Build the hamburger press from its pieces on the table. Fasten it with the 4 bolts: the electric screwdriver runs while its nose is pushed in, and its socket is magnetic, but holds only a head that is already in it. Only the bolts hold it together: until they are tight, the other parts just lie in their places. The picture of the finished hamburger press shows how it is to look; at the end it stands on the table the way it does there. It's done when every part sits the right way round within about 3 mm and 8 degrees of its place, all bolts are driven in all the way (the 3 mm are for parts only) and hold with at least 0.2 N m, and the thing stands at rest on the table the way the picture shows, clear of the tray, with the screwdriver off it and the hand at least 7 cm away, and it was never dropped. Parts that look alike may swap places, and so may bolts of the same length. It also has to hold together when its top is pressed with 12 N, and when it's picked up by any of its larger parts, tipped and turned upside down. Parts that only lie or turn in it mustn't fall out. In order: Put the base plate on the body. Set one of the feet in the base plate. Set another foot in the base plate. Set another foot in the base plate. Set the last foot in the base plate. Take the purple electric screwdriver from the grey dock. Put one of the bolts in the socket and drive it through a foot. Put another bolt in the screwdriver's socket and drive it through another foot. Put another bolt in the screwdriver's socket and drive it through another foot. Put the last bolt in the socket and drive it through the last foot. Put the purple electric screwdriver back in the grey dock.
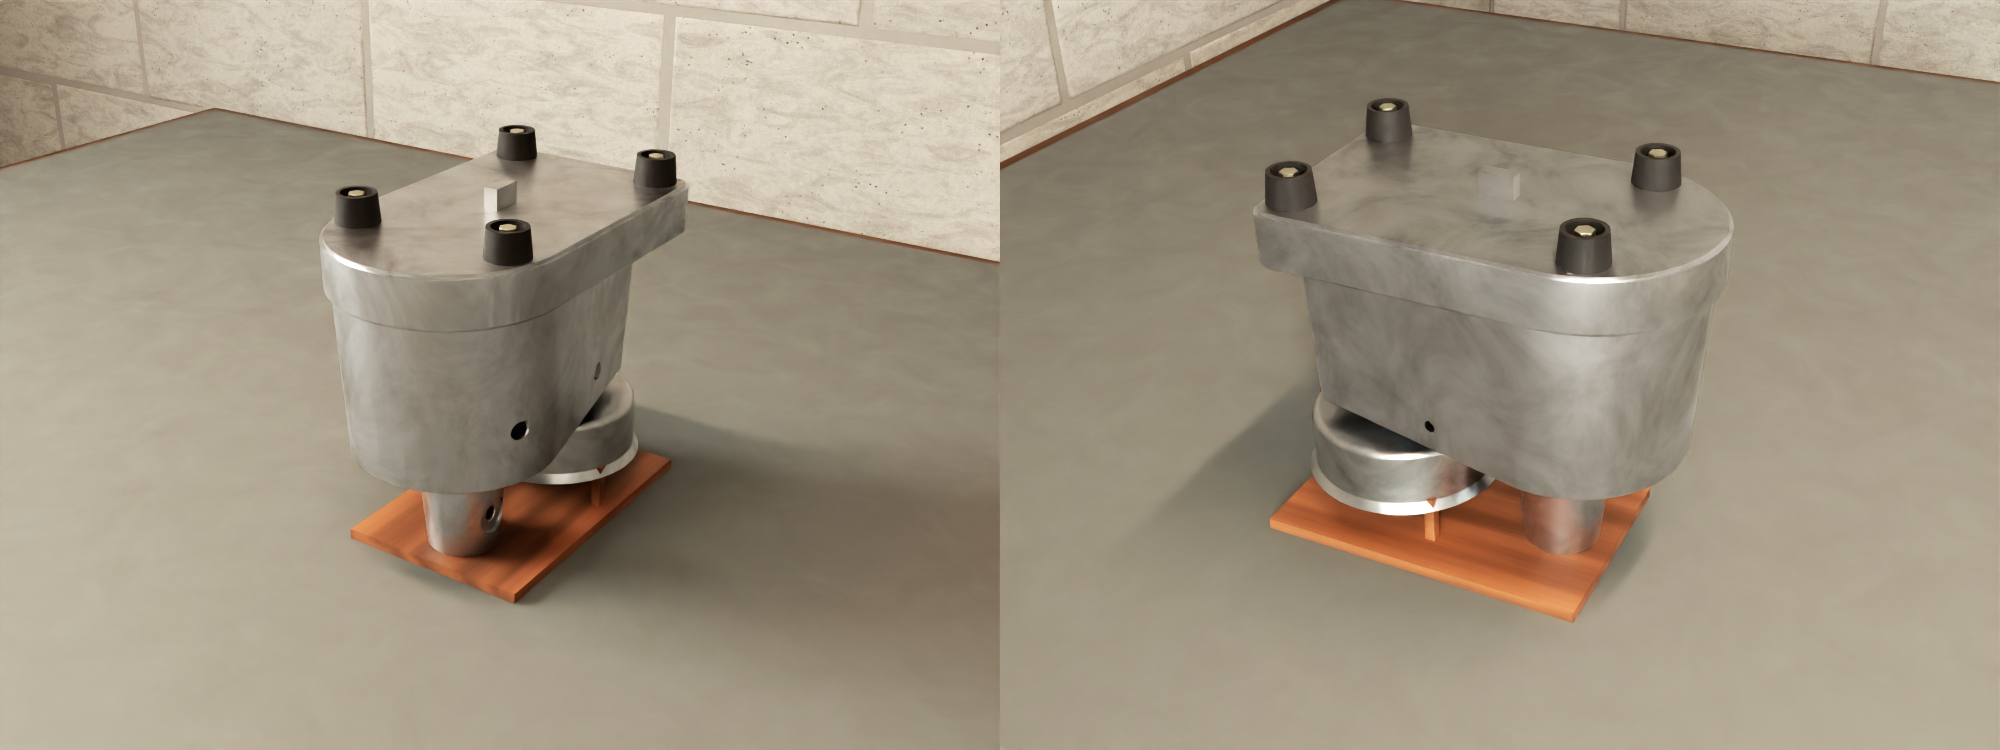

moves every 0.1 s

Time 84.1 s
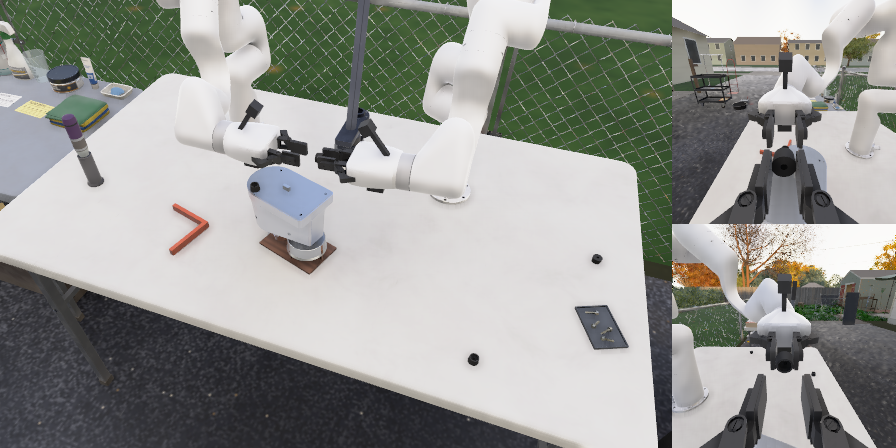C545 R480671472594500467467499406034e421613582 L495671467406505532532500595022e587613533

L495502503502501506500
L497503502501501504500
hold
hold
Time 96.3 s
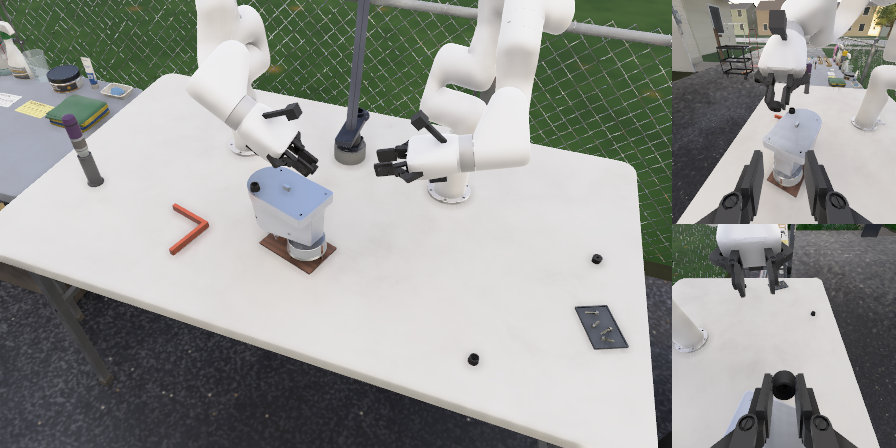C545 R485675466575561474467500405021e423613583 L528671464405528513514500599040e602617555

R494516492511500532500 L549509500499492486500
R492519493511500532500 L550510501499492487500
R492518494511500531500 L550511502499492487500
R492519494510500529500 L551512502500492487500
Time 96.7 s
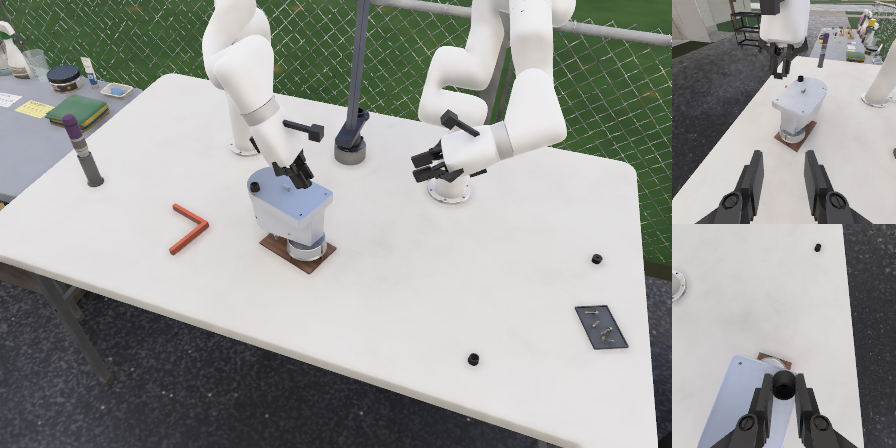C545 R483682463541590485467499405021e436615575 L548675464411545501502501600040e602622567

R494517496509500525500e539513479 L550512502501493487500
R495517497508500521500 L550513502501493487500
R497514498506500517500 L551514502501493487500
R498514498505500514500 L553514501502493488500
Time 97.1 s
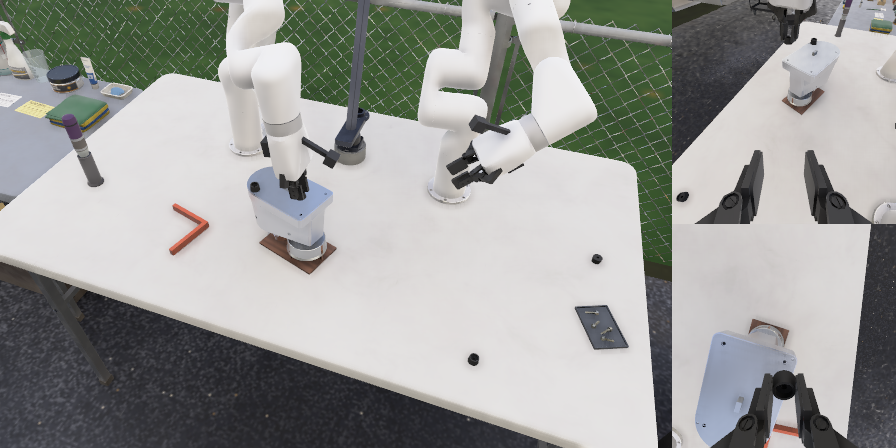C545 R481689461511599496467499406021e450620568 L569680465420560492490501600040e598624574

R498511499504500510500 L552514501502493488500
R499509500503500507500 L552516502502493488500
R499505500 L550517502503493488500
L549517501503492488500
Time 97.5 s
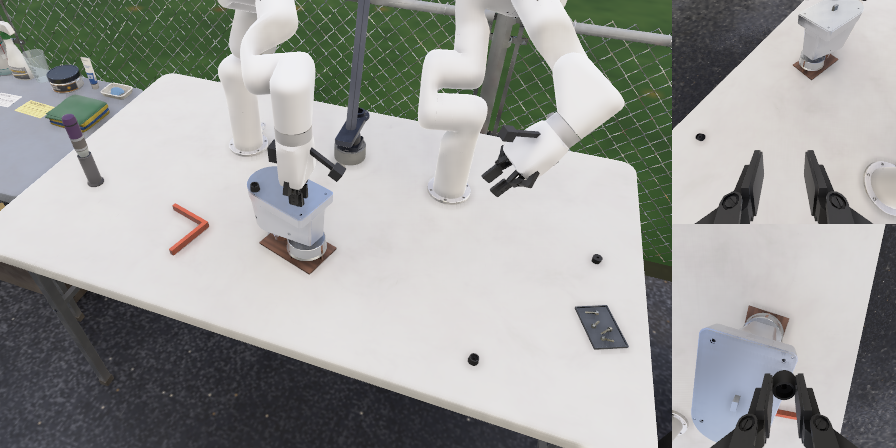C545 R480693461500600500467500406021e454623565 L590687466432572486480500598040e594623573

R500501500 L550518499503492488500
L550519500503493488500
L549520501504493488500
L551520501504492488500
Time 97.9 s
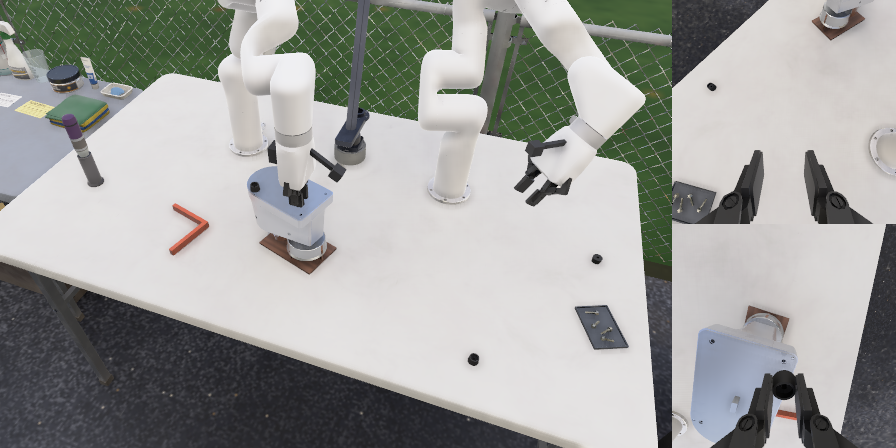C545 R480693461500600500467500406021e454623565 L611695467447583483469500595040e592620568

L548520500504492489500
L549522500505492489500
L549523500505492488500
L547524500505493488500
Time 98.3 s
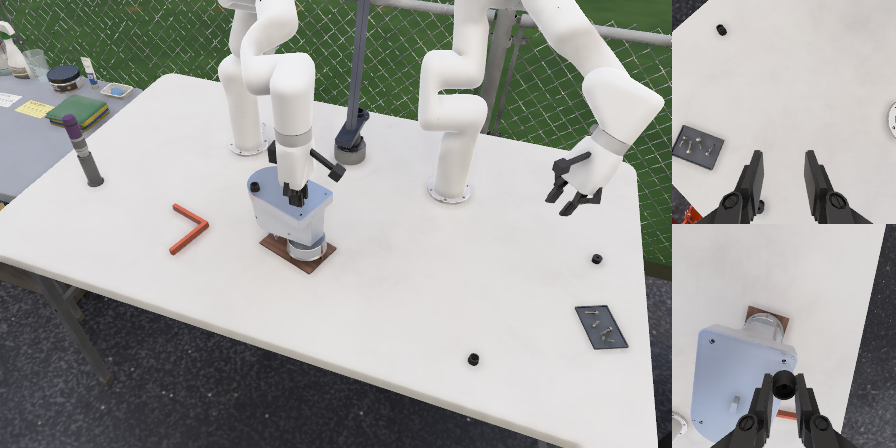C545 R480693461500600500467500406021e454623565 L631703467462591483458499591040e592616558

L545526500505493489500
L545529501506492489500
L543530501506492489500
L541531501506492489500
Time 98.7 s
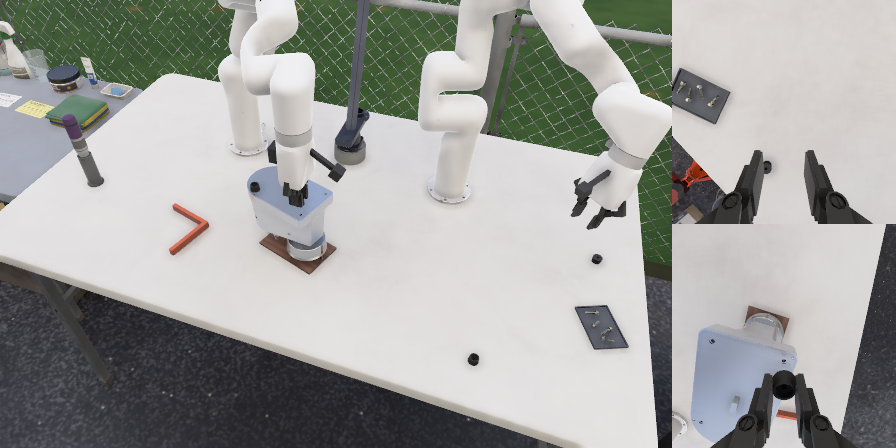C545 R480693461500600499467500406021e454623565 L650715467478597488449499586040e593613543

L538533502506492490500
L533534502506493491500
L528534502505494491500
L521531501505494492500
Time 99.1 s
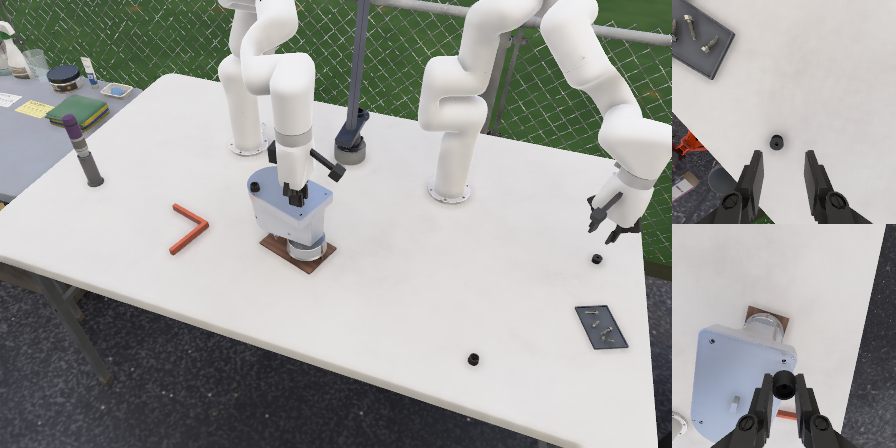C545 R480693461500600500467500406021e454623565 L664728468491599494440499580040e594614524

L514527501504495493500
L508523499503497495500
L504519501502497497500
L502513500501498498500
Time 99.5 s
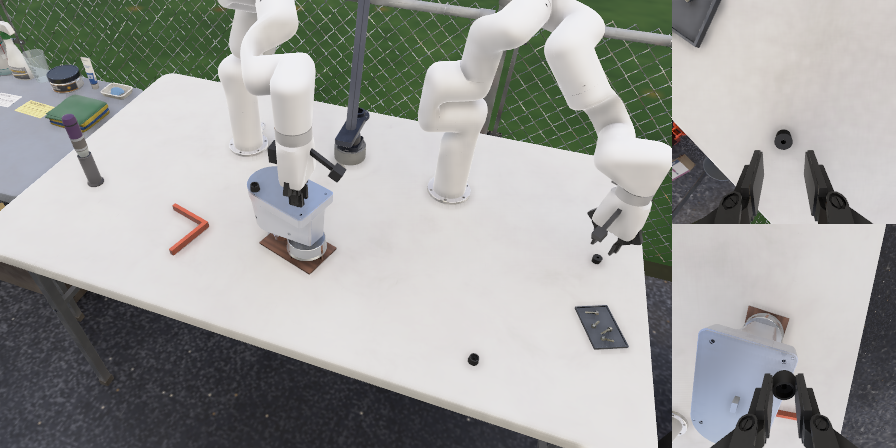C545 R480693461500600500467500406021e454623565 L669738469498600499436499576040e594617512

L501508500501499498500
hold
hold
hold
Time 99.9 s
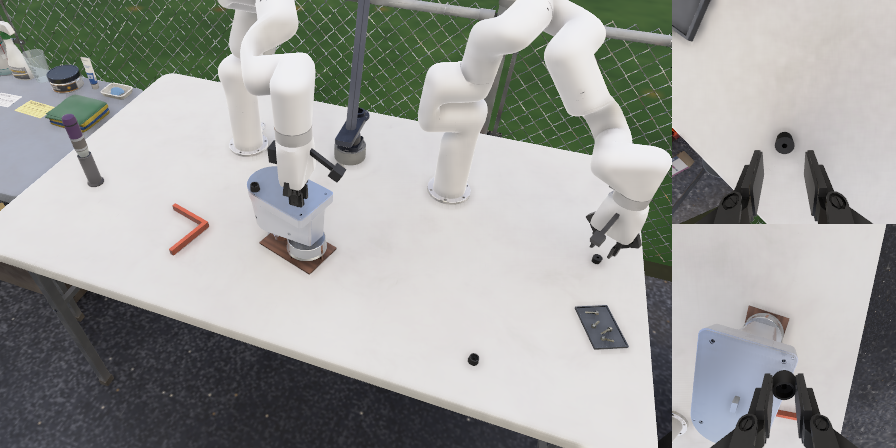C545 R480693461500600500467500406021e454623565 L669740469499600500435499576040e594618511

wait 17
R500502500
R501505500
R501509501
R501512501
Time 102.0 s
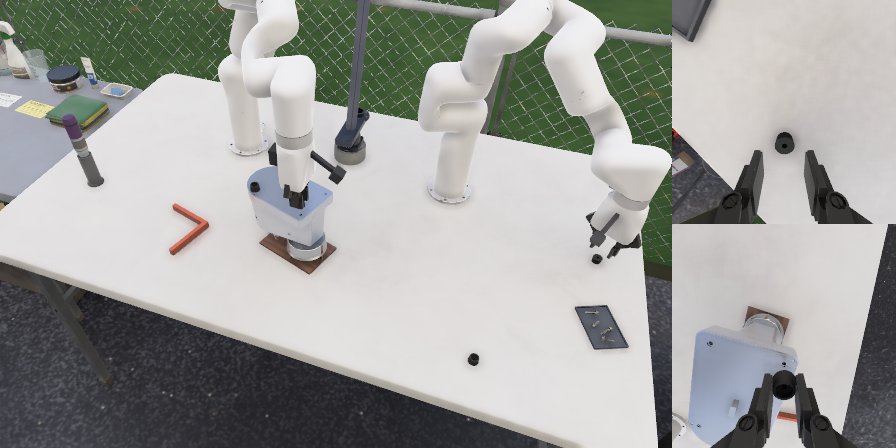C545 R480695461500600500467500406021e455623565 L669740469499600500435500576040e594618511

R500511500
R501510500
R500509500
R501508500
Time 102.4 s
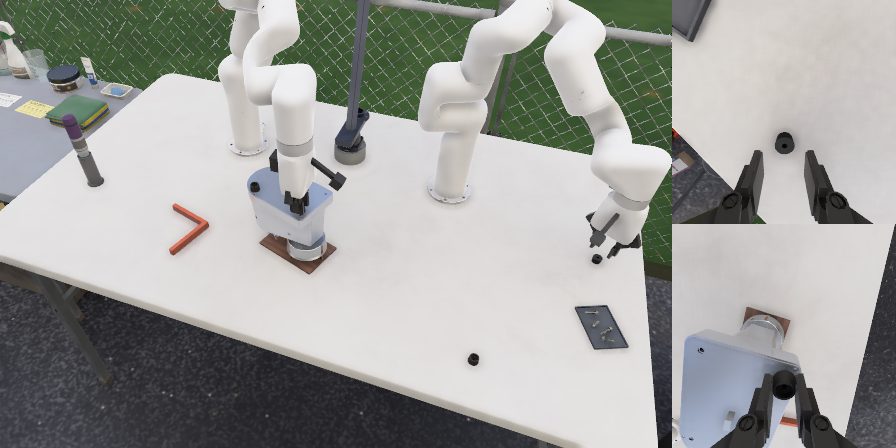C545 R481699461500600500467500406021e455623564 L669740469499600500435500576040e594618511

R500506500
R500505501
hold
R501502500500500500515
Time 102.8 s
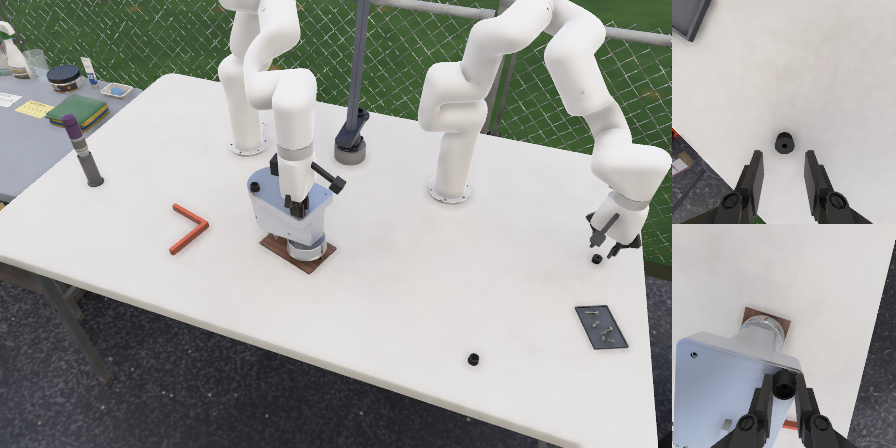C545 R480701462500600500467500406021e455623564 L669740469499600500435500576040e594618511

hold
hold
R499500499500500500497
hold
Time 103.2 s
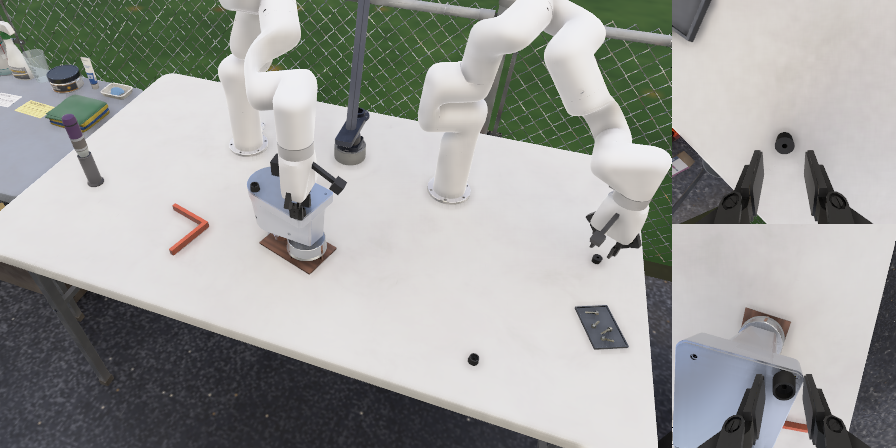C545 R481702461500600500467500406036e456624564 L669740469499600500435500576040e594618511

R500500500
hold
hold
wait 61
L500500500500500500494
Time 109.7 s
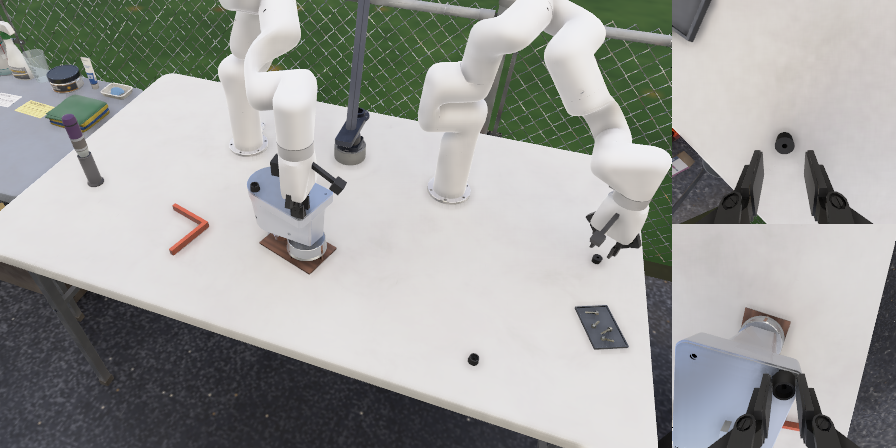C545 R481702461500600500467500406024e456624564 L669740469499600500435500576040e594618511

L500502500
L500505500
L499509501500500500504
L500512501
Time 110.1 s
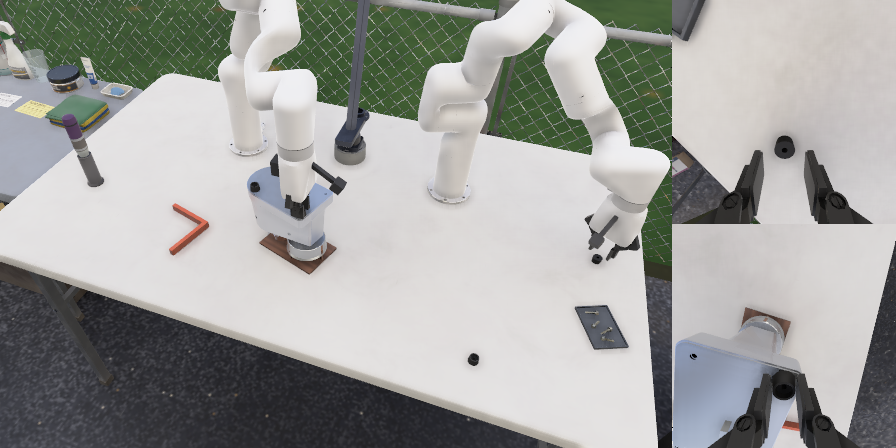C545 R481702461500600500467500406024e456624564 L669742469499600500435499576037e595619509

L500513502
L500511501
L501509501
L500508501
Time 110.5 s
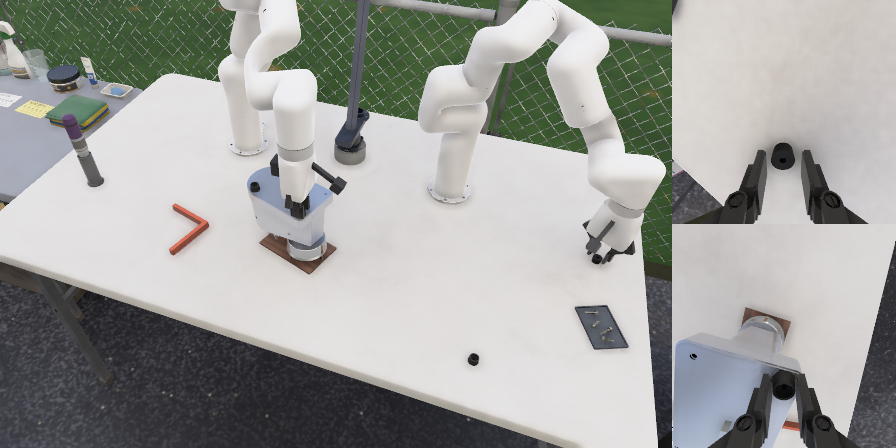C545 R481702461500600500467500406024e456624564 L669747470499600500435499576034e596621506

L499506500
L500504500
hold
hold
L500500499500500500466
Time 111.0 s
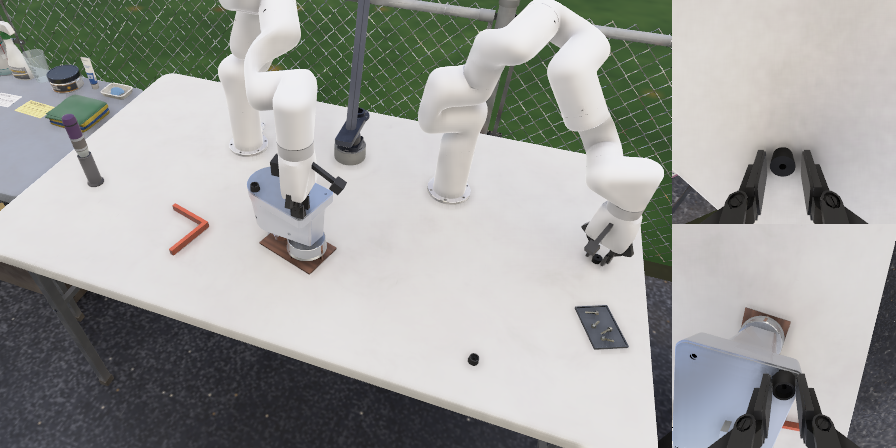C545 R481702461500600500467500406024e456624564 L669748469499600500435499576034e596621504

hold
L500500500
hold
hold
